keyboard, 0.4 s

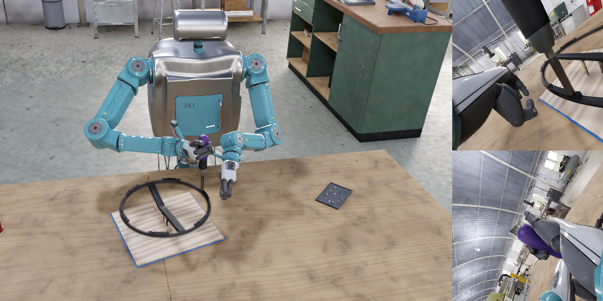R 15 798 1350, 93 -38 -1, 0 4 -100, 0, tips 64 97 78, 21 32 81, 6 28 66. L 38 999 1307, -13 92 -37, -12 35 93, 3, tips 18 -34 106, 18 -61 108, 6 -44 74. Base. Camera 1093, 3 52 85, 100 -5 0

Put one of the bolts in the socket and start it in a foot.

R> r6
